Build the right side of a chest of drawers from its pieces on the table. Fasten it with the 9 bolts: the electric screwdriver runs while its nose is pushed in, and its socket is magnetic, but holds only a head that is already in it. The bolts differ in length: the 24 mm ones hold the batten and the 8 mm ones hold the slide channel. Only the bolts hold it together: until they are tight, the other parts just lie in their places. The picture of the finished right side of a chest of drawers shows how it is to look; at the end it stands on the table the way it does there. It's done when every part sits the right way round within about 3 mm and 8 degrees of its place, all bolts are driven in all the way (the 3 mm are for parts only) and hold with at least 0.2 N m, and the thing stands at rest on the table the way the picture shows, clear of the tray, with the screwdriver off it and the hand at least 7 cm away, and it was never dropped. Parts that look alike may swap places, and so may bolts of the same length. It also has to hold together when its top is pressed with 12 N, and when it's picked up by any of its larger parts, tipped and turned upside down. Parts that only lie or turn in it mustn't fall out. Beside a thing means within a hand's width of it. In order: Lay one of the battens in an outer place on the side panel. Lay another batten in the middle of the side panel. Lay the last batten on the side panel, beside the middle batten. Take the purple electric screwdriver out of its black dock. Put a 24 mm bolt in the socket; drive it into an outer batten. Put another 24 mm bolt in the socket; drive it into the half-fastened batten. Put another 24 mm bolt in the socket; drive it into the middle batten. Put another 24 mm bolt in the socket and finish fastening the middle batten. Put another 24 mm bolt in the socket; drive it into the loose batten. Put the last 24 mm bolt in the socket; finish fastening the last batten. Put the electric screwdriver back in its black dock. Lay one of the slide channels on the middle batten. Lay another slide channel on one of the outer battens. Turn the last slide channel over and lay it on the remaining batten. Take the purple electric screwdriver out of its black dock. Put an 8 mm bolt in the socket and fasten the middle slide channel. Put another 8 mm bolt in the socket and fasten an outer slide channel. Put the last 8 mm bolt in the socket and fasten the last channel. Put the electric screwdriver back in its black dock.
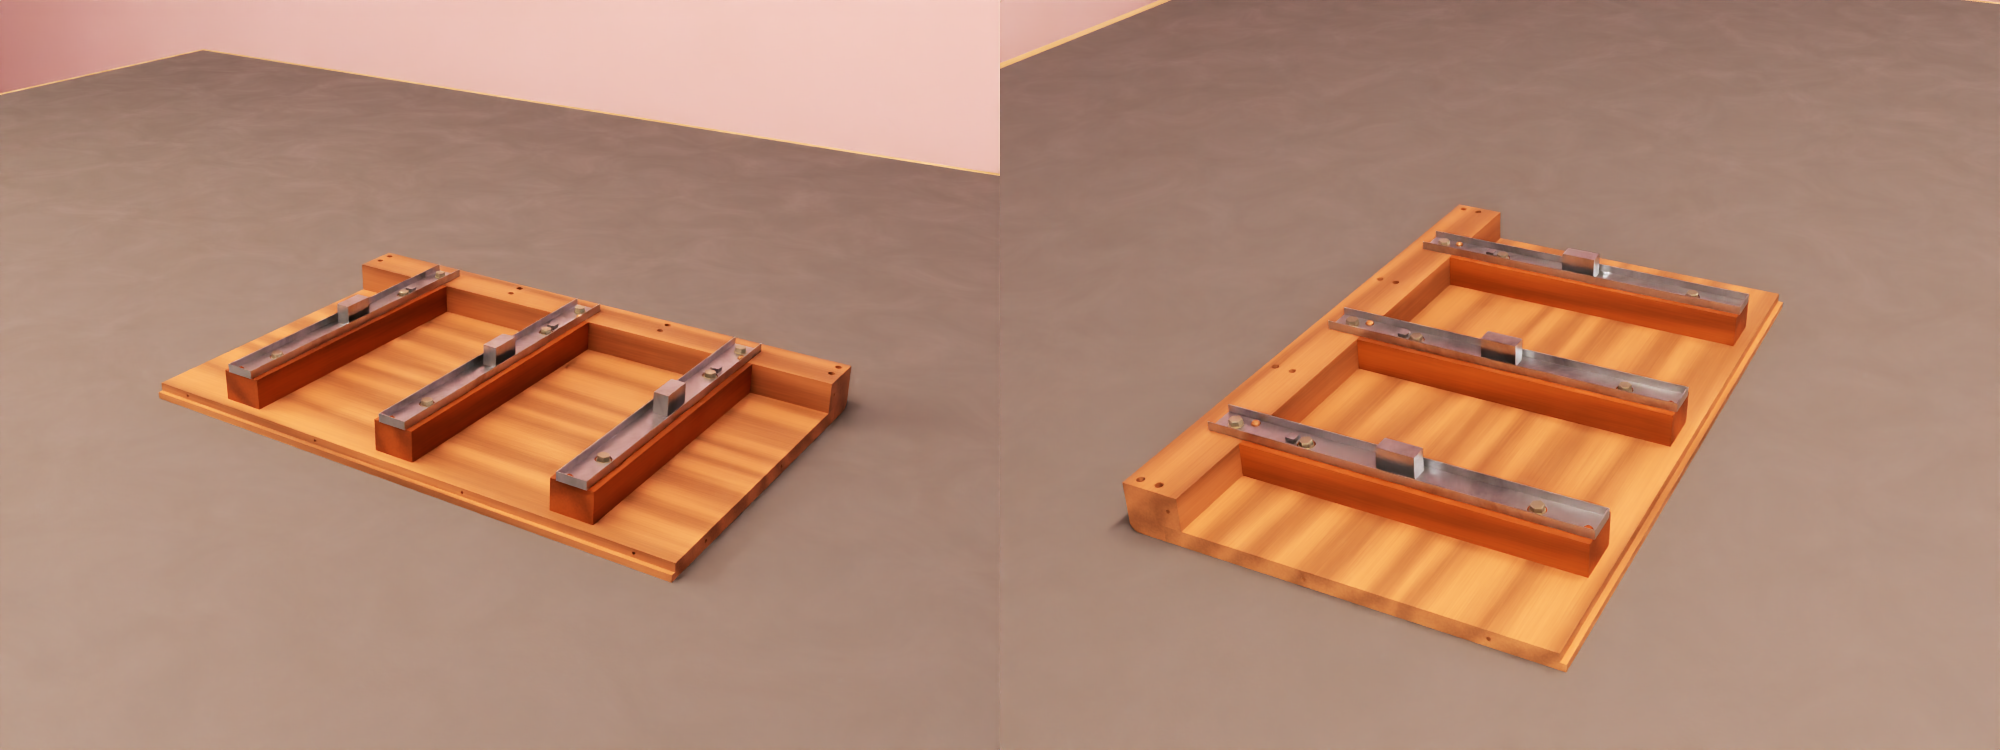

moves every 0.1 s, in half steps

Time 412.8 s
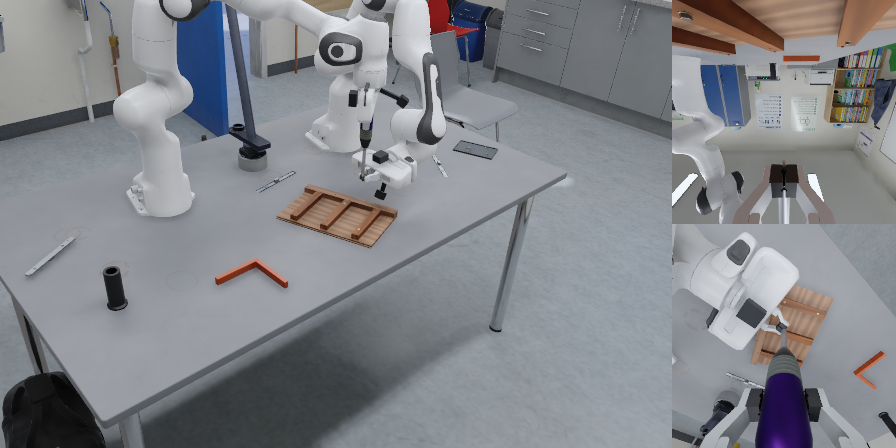C532 R536670647500600500487500401035e420587648 L536712647427509432568501427002e556601733

R500498500500486500500
R500498500500502500500
R500498500500520500500
R500498500500528500500
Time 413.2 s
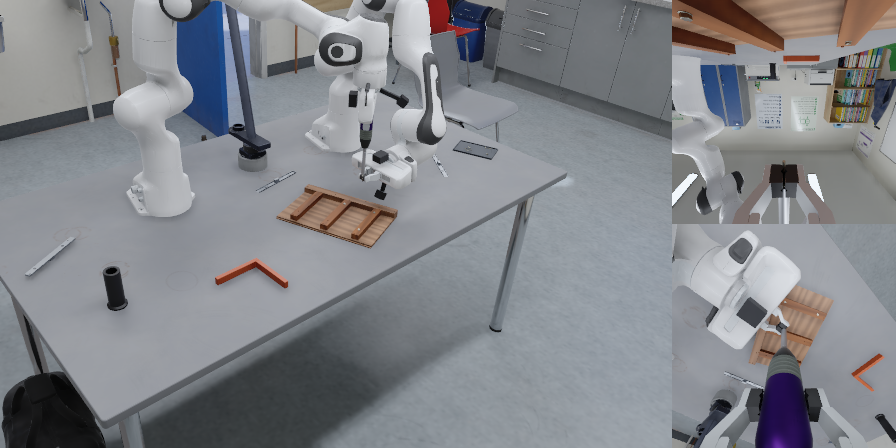C532 R536670647500600500486500401035e420587648 L536712647427509432568501427002e556601733

R500498500500524500500
hold
R500498500500504500500
hold
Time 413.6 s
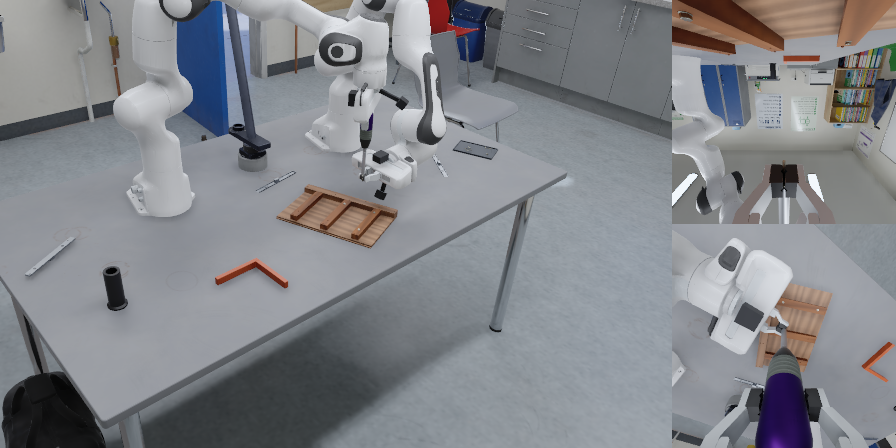C532 R536670647500600500475500403035e420587648 L536712647427509432568501427002e556601733

hold
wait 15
L500500500500500500514
L500500500500500500508
hold
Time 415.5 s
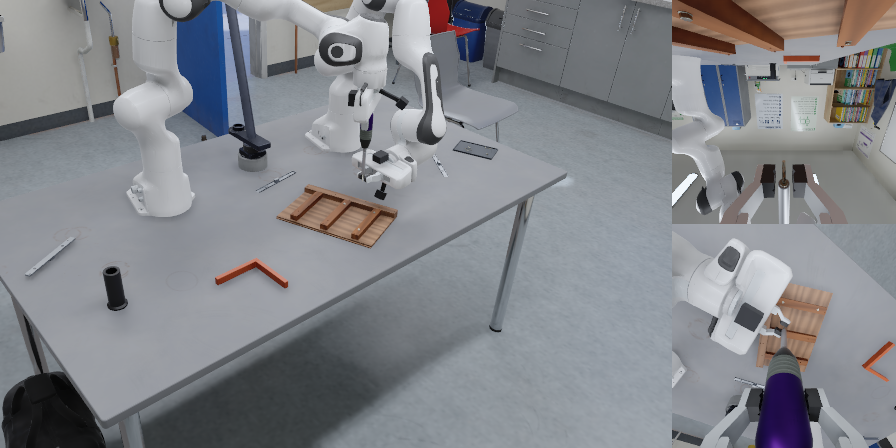C532 R536670647500600500475500403035e420587648 L536712647427509432568501427016e556601733

hold
hold
hold
hold
R500496500 L504500505
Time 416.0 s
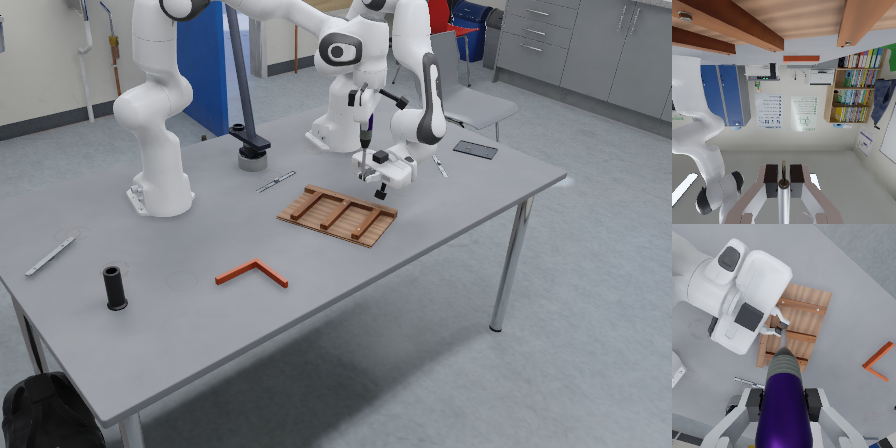C532 R536670647500600500475500403035e420587648 L536712647427509432568501427010e556601733

L509502508
R500494500 L520502517
R499494498 L529502528500500497503
R492498497 L545504543502500493503
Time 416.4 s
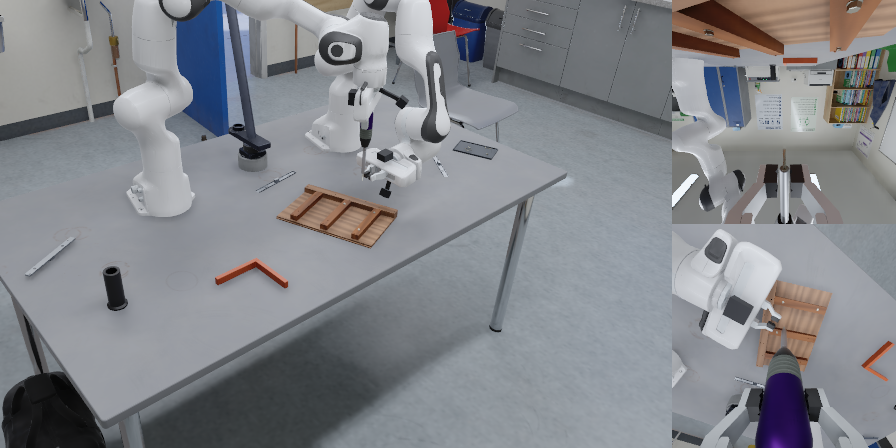C532 R536669647500600500475500403035e420587649 L540713651428510432568500427012e557601735

R482506489 L556506555502502487503
R467518481 L567508566503502479495
R454528471 L571510573503502473500
R442540463 L574510576502502469500
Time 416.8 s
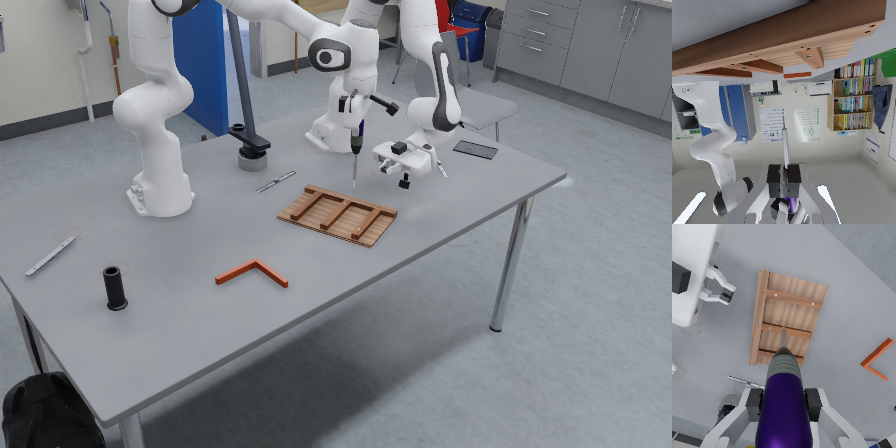C532 R528674642500600500475500403035e416586650 L554715666430523433567491427006e557597741

R432550458498500501500 L574510576505504466500
R436552460 L575510575507504465500
R444550466 L578514578507504465500
R458544473 L581518581507506465500
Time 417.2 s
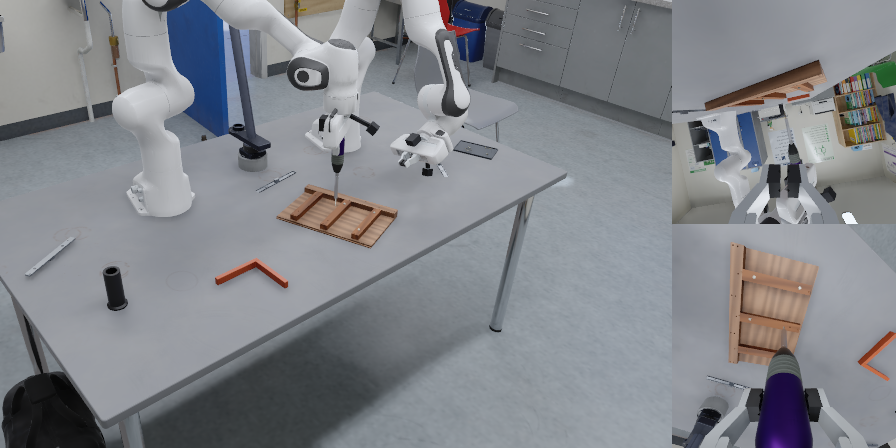C532 R515685635500600499475500403035e410584651 L570717682436542436561477424006e555592749

R469540479 L582518580510506465500
R482530489 L584516578510506465500
R492520497 L583514581510506465500
R498508501 L583514584511508467500
